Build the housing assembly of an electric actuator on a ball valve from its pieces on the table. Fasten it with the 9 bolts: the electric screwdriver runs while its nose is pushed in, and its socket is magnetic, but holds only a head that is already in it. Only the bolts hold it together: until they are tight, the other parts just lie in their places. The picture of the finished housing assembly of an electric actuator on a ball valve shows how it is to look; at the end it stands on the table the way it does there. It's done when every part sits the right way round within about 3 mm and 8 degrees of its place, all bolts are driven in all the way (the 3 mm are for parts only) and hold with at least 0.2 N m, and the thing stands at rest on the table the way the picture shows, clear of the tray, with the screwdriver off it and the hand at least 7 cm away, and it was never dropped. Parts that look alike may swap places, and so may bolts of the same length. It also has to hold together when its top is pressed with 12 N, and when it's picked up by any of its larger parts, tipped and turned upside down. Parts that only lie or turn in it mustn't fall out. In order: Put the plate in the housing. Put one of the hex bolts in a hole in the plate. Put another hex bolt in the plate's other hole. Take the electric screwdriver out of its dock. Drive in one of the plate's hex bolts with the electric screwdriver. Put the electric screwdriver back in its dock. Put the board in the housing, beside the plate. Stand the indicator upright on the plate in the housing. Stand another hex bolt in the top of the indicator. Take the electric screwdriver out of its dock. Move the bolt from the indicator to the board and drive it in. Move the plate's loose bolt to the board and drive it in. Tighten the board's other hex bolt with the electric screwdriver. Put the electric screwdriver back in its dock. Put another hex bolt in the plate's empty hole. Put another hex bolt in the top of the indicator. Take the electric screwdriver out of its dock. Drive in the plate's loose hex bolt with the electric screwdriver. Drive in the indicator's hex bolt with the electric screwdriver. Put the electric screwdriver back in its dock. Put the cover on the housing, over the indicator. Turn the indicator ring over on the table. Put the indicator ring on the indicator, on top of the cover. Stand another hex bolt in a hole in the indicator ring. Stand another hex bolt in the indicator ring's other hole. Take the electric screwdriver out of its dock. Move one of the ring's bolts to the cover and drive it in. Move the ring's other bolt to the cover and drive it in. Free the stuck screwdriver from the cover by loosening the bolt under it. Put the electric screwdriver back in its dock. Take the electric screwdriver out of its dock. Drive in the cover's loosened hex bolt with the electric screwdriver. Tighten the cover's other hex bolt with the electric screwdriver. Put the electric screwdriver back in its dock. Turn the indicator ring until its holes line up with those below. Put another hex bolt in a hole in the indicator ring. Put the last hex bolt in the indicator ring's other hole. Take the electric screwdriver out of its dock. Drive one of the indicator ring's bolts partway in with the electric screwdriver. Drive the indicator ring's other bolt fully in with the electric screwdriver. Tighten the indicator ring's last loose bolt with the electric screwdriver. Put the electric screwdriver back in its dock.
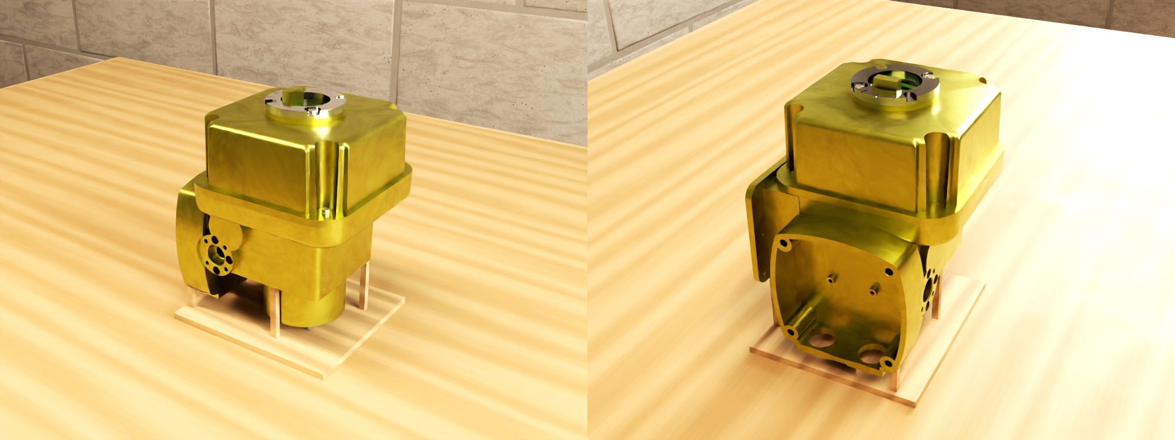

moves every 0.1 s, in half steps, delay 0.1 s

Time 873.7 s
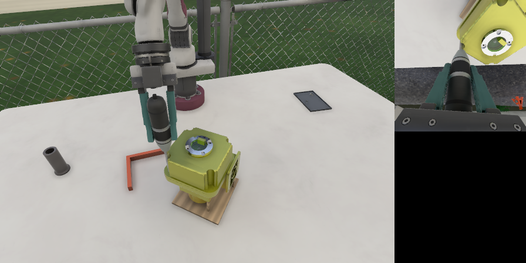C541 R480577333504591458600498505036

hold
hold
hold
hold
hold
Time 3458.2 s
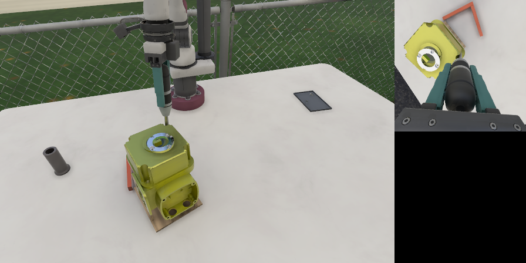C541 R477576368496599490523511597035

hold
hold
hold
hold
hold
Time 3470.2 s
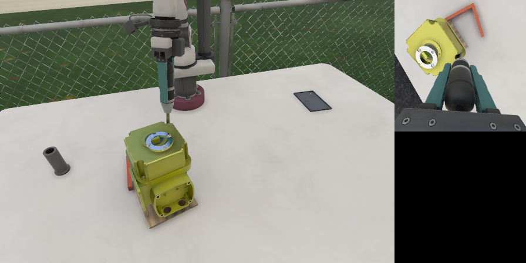C541 R479576372492598483522519596035

hold
hold
R496498493486498503490
R496498493487500505490
R497496495485500506490
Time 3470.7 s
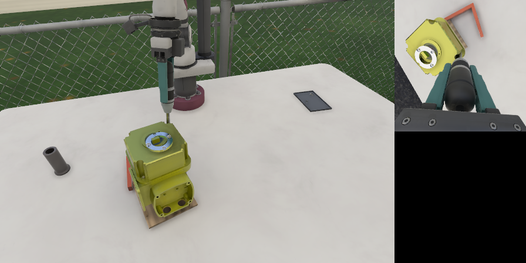C541 R478577372493598482522519596035

R498498492
hold
hold
hold
hold
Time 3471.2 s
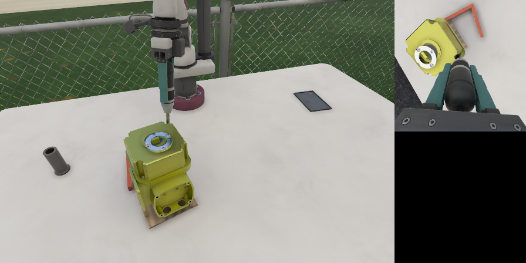C541 R479576372492598483522518596035

hold
hold
R496498493
hold
hold
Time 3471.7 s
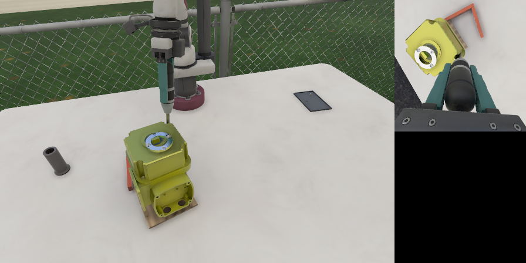C541 R479577372492598483522518596035

hold
hold
hold
hold
R497498495
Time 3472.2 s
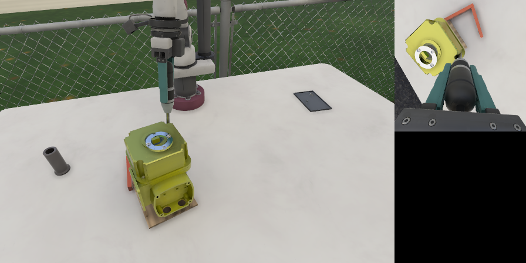C541 R478577372491598483522519596035

R497498495
hold
hold
R498496492
R498498492
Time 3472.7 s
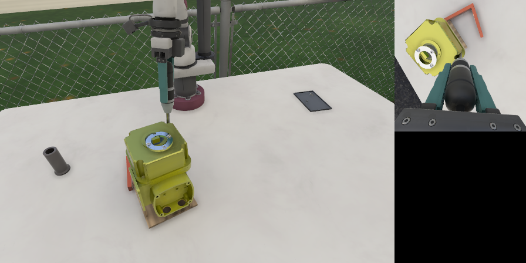C541 R478577372492598482522519596035

hold
R496498493
R496500493
hold
R499496494
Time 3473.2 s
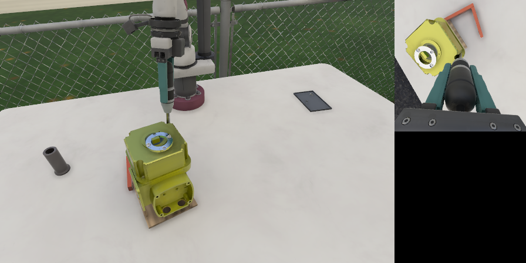C541 R478577371492598483522518596035

hold
hold
R497496495483498502500
R494498489489500501500
R496498488492500502500
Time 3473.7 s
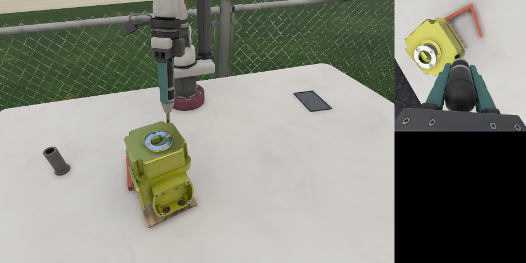C541 R478577372492598483522519596035

R496500488494500501500
R498498492494500501500
R498500492496500500500
R498500492498500501500
R499502494498500501500
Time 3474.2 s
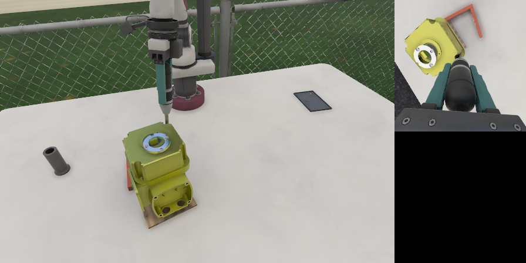C541 R478577370493599487523514596035

R498500492503500501500
R499502494502500499500
R498500496502500499500
R499500494506500499500
R499500494506500499500
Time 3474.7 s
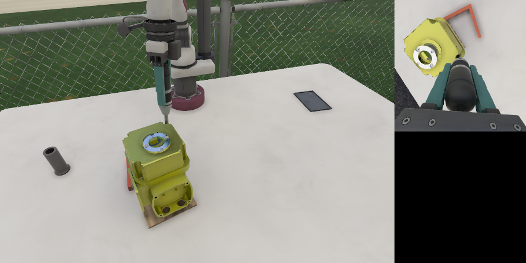C541 R477576369494599492522509597035

R500502500
hold
hold
hold
hold
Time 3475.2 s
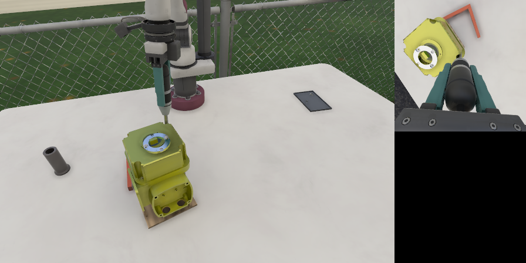C541 R477576368494600493522508597035

R500502500
hold
hold
hold
hold
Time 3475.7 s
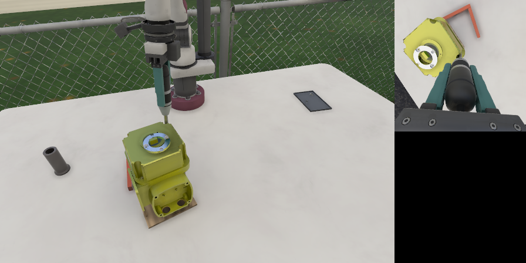C541 R477576368494600494522508597035

hold
hold
hold
hold
hold
